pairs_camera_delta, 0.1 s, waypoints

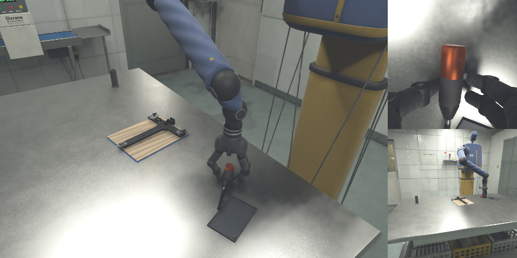R 122 169 930, -1 87 49, 96 14 -22, 39, tips 0 -31 176, 15 30 178, -15 31 178. Base. Camera 669, 0 -84 -54

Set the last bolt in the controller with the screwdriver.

position x=+0 y=+1 z=-1 rotation rx=+1.2 ry=+0.7 rz=+0.1 grip=-1 thumb thumb_x=+0 thumb_y=+1 thumb_z=+0 index index_x=+0 index_y=-1 index_z=-1 middle middle_x=+0 middle_y=+0 middle_z=+0 | base forward=+0 left=+0 turn_left=+0.0
